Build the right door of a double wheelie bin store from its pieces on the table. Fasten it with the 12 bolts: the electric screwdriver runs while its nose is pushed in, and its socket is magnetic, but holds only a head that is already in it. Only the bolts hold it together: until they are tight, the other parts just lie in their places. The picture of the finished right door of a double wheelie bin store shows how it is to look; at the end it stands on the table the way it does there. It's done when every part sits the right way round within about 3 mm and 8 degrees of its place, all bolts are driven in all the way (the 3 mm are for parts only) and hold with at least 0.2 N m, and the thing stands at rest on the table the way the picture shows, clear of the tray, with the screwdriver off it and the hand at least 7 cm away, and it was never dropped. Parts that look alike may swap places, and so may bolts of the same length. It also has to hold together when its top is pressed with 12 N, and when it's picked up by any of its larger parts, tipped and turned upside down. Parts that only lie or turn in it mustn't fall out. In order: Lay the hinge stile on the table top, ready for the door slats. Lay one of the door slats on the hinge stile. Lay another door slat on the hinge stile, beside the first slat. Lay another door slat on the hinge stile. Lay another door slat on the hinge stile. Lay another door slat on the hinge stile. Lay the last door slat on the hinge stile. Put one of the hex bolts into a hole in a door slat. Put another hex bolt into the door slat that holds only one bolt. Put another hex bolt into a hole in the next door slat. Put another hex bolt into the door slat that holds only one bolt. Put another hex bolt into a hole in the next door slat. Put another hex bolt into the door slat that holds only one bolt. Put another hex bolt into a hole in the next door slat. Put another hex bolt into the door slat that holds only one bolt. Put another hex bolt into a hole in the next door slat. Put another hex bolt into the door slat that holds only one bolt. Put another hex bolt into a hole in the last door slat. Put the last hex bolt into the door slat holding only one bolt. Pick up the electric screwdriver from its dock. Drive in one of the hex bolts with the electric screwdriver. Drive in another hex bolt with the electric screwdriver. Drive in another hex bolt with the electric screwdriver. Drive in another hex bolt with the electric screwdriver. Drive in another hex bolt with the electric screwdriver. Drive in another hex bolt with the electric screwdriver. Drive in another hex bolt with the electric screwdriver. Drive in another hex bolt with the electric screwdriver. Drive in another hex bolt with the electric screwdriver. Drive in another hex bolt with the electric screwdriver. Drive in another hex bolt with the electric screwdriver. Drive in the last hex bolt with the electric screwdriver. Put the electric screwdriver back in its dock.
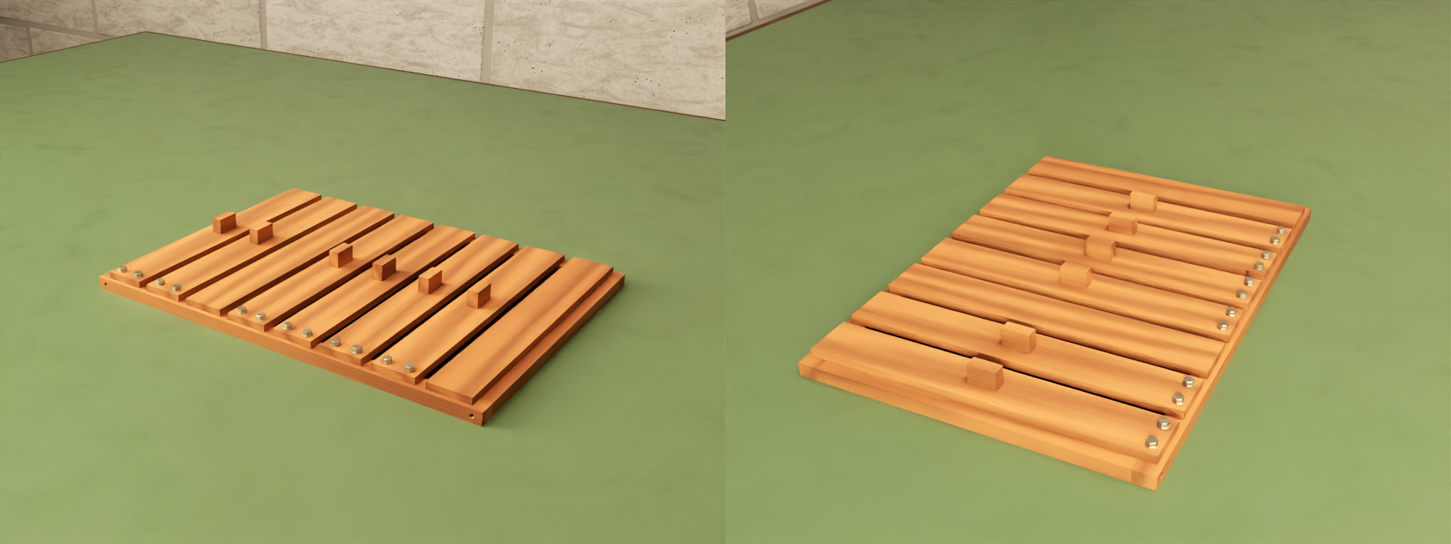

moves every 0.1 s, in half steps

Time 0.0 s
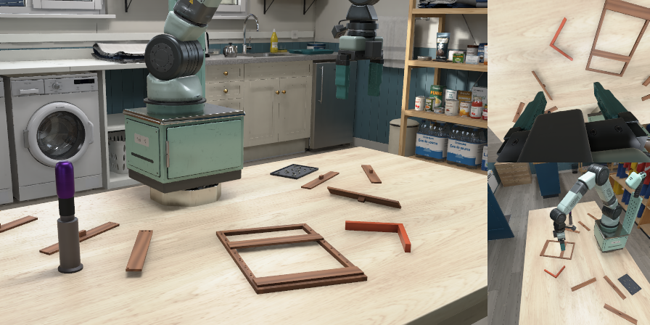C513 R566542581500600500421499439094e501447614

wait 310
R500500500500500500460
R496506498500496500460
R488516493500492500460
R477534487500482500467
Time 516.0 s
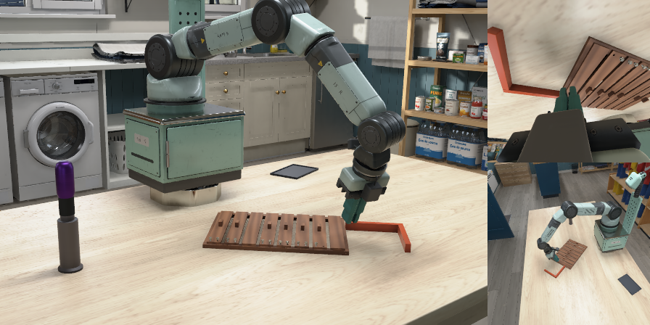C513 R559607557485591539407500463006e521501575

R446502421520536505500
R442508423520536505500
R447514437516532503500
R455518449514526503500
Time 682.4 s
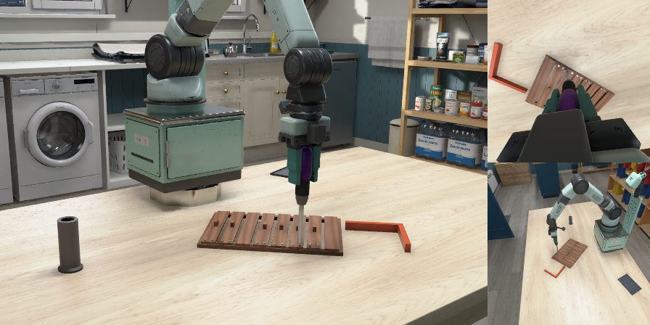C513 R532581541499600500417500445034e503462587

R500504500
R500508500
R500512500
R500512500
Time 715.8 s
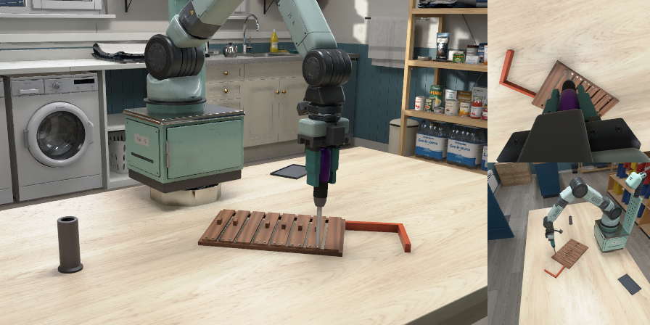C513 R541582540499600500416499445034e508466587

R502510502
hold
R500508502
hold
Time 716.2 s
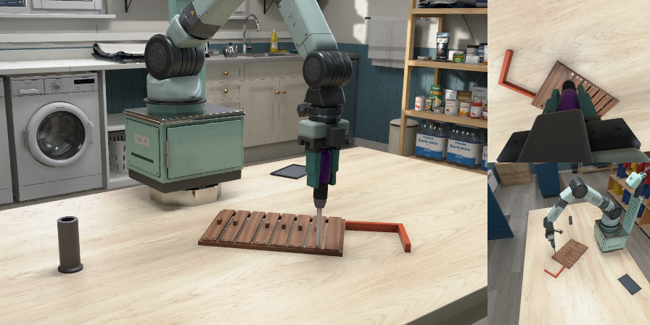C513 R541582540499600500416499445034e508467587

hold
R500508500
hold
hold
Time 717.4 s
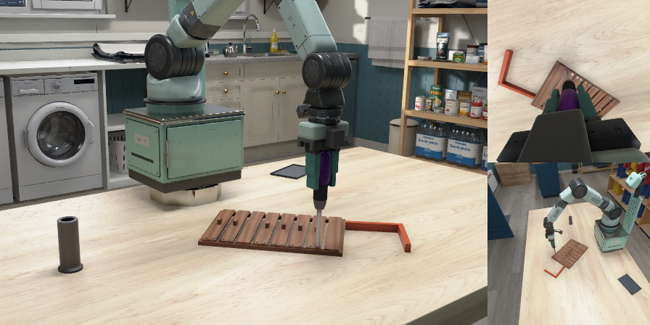C513 R541583540499600500416500445034e508467587

R500508500
hold
hold
R500508502
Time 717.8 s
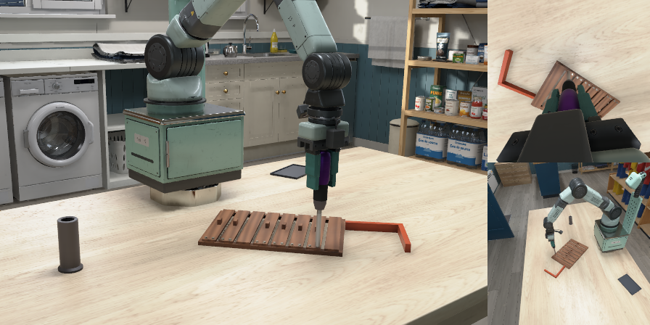C513 R541583540499600500416500445034e508467586

hold
hold
R500508502
hold
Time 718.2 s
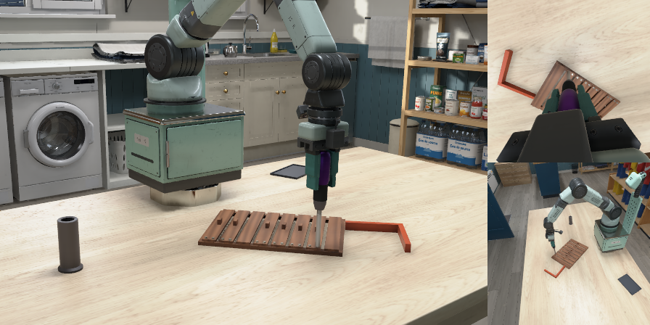C513 R541583540499600500416500445034e508467587

hold
R500508502
hold
hold
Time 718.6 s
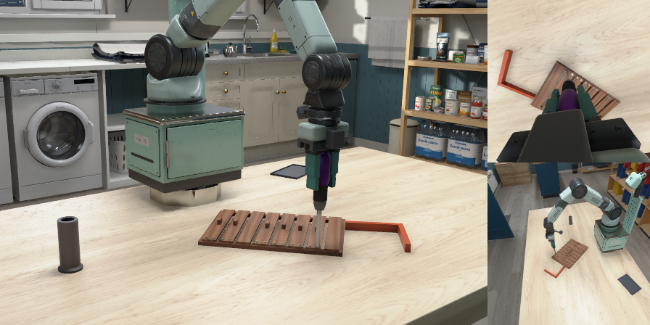C513 R541583540499600500416499445034e508467587

hold
hold
hold
hold
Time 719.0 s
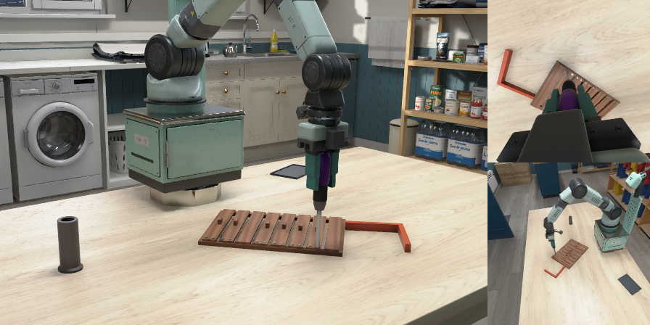C513 R541584540499600500417500444034e508467586

hold
hold
hold
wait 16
R502502502500500502500
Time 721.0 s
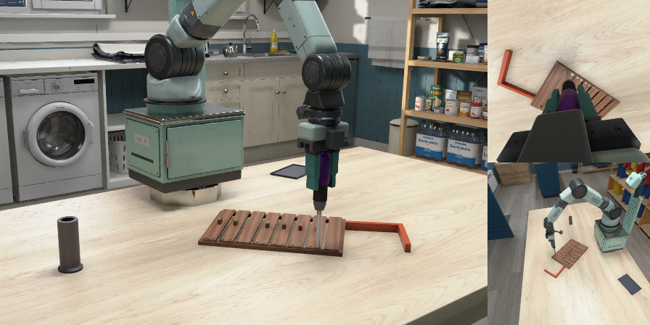C513 R541583540499600500416499445034e508467587

R508498504498500506500
R520500509495500516500
R527504512495500524500
R531506512492500528500
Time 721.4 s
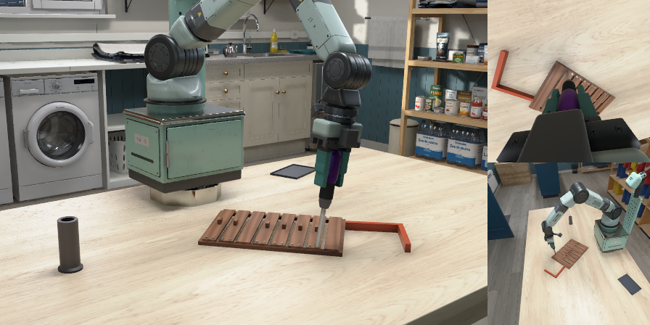C513 R546583541485599495418485445034e516470592

R533506512490500530500
R535508512490500532500
R533506510490500530500
R528504508493500522500
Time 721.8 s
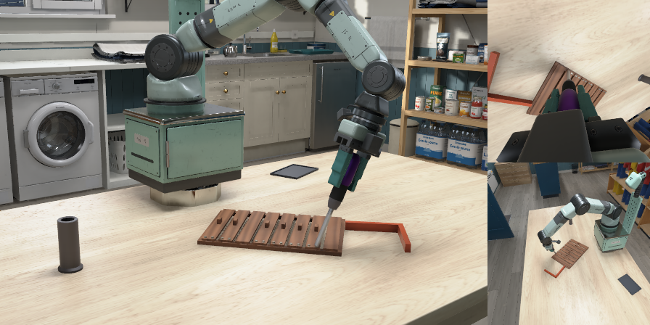C513 R553585544464592489423463447034e529482599

R522502507493500516500
R512498505
R502492502500500500500
R496484500502500492500
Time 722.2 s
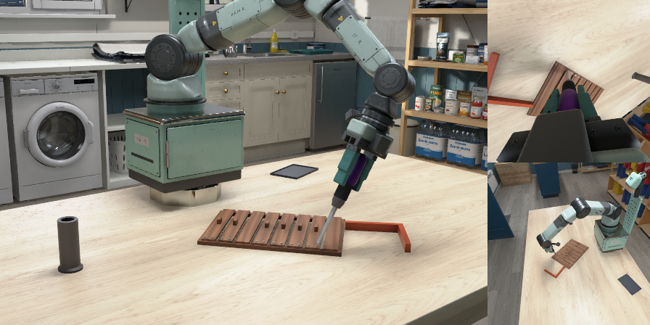C513 R555584544460591487425459448034e532486601

R492482500503500490500
R494480498502500494500
R494474498502500498500
R482460495500502498500
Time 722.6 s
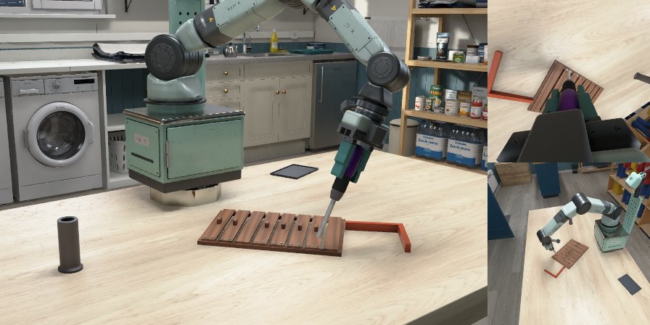C513 R553579544464593488423464448034e529480601

R463454490500506496500
R435464484502510496500
R415474481502512494500
R399482480502514492500e453452489
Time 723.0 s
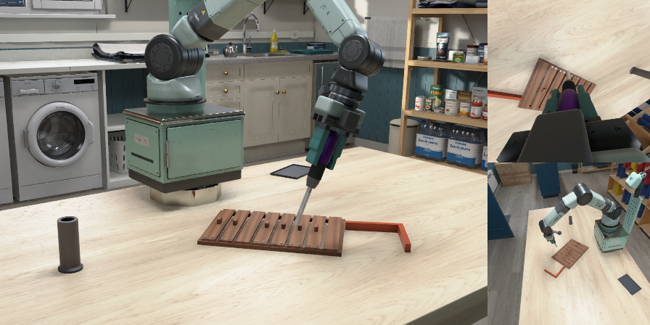C513 R538572540468594492418468453034e520470599

R399488482502516492500
R399492482500518494500
R405492483500518494500
R405490483500518492500
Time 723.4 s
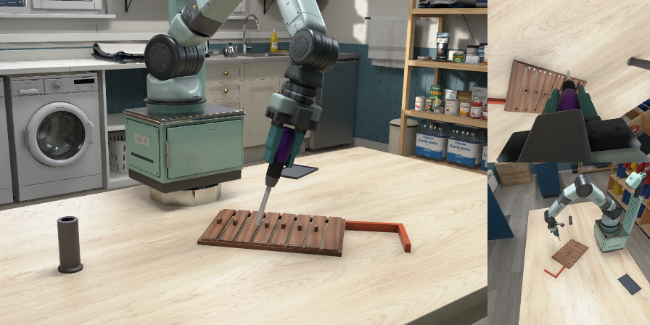C513 R516570536472596497410473464034e510462596

R403486481500518492500
R405482483500520492500
R407480485500520492500
R403478483500520494500
